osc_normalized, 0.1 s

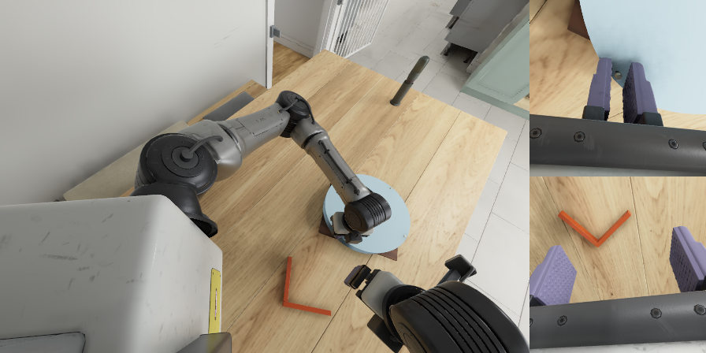R 362 38 274, 13 11 -98, 64 -77 0, 94. L 412 207 67, 0 0 -100, 99 -13 0, 16. Base. Camera 165 66 686, 4 49 -87, 100 -8 0

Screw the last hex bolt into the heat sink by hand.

[0.000, 0.000, 0.000, 0.000, 0.000, 0.000, -1.00, 0.000, 0.000, 0.000, 0.000, 0.000, 0.000, 1.00, 0.000, 0.000, 0.000]
